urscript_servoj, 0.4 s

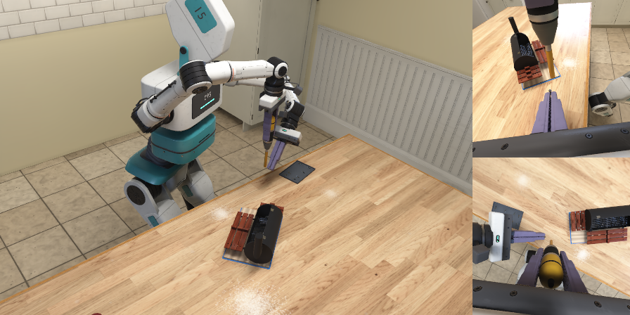R joints 136 9 -114 84 -43 84 62, 423 -14 286, 0 0 -100, 0 -100 0, 36. L joints 70 49 -74 109 -73 55 -40, 432 27 120, 0 -75 -66, -100 0 0, 2. Torso joints 278. Base. Camera 935 -1310 1094, -37 75 -55, 88 48 6
servoj([2.3811, 0.1594, -1.9940, 1.4678, -0.7485, 1.4621, 1.0846]) # right
rq_move(183) # right
servoj([1.2201, 0.8588, -1.2972, 1.9101, -1.2771, 0.9526, -0.7060]) # left
rq_move(251) # left
set_torso([0.278])
set_base([0.000, 0.000, 0.0000])

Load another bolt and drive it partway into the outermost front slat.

servoj([2.3815, 0.1601, -1.9933, 1.4653, -0.7473, 1.4656, 1.0820]) # right
rq_move(203) # right
servoj([1.1279, 0.8637, -1.2539, 1.8972, -1.1991, 0.8678, -0.8208]) # left
rq_move(255) # left
set_base([0.000, 0.000, 0.0003])
